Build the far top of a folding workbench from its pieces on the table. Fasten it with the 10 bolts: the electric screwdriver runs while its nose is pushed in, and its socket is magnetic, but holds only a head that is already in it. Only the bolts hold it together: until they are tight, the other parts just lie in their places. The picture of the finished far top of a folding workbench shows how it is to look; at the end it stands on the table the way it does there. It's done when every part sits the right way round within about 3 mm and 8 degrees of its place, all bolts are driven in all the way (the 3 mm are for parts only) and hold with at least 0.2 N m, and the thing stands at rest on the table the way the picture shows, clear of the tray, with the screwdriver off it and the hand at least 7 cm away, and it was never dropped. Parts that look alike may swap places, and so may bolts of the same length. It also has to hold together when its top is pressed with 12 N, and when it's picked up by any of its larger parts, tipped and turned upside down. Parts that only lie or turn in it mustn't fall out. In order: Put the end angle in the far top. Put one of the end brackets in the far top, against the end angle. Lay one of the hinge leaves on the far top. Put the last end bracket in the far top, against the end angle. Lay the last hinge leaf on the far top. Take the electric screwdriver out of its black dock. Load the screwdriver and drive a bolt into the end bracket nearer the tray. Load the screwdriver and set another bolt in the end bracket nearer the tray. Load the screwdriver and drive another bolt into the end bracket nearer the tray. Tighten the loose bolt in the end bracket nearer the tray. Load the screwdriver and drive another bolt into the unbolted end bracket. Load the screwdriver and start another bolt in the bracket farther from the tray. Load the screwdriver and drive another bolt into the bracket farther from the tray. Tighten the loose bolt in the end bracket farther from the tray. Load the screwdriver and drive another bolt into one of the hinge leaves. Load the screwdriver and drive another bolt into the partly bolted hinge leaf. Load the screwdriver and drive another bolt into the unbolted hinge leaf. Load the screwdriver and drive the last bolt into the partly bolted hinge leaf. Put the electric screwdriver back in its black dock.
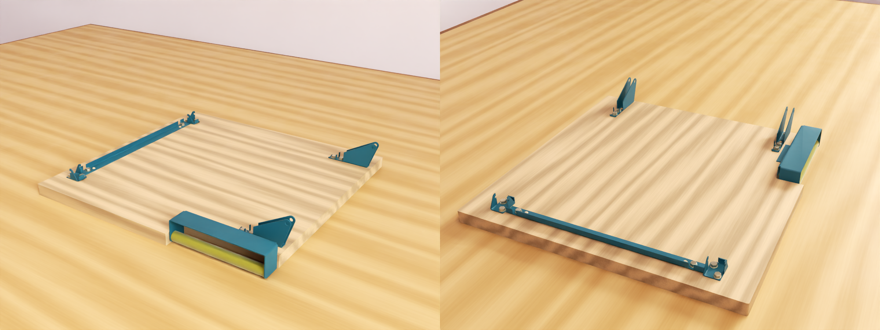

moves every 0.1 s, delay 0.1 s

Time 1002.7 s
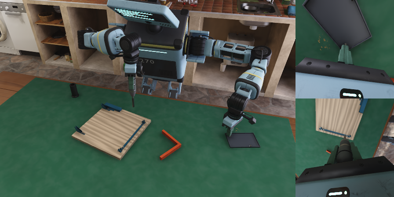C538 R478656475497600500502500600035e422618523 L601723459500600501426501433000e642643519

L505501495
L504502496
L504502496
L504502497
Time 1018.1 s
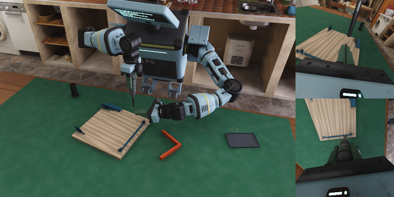C538 R478656475497600502539500592035e422617524 L481696474407526527527499596002e602674490

L500500500
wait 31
R500500500500501500500
R501503499500502500500
R503506499500502500500
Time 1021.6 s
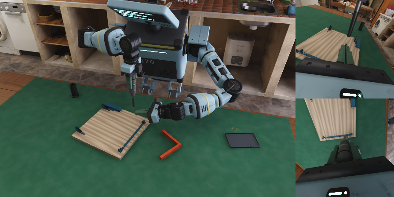C538 R478656475497600502540499592035e422617524 L481696474407526527527499596002e602674490

R504507498499502500500
R504507499499502500500
R502506500500502500500 L500499501
R501504500
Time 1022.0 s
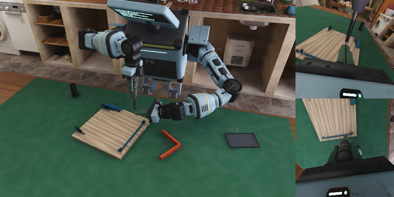C538 R479660475497600501543500590035e423618523 L481696474407526527527499596002e602674490

R500503500 L500500500
R500502500
hold
R500501500
hold
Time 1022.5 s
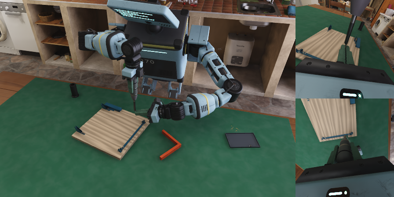C538 R479661475497600501543500590035e423619523 L481697474407526527527499596002e602674490

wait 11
R501500501
R502500501
R502500501500497500500
R501500501500493500500
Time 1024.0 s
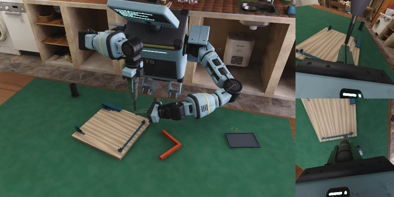C538 R480661475497600501543500590035e423619523 L481696474407526527527499596002e602674490

R500499501501497499500
R500499500501504499500
R500499500501508500500
R500499500500509500500
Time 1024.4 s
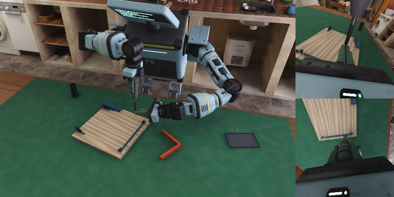C538 R480661475497600501541500591035e423619523 L481696474407526527528499596002e602674490

R499500500500504500500
R499500500500496500500
R499499500500495500500
R500499501
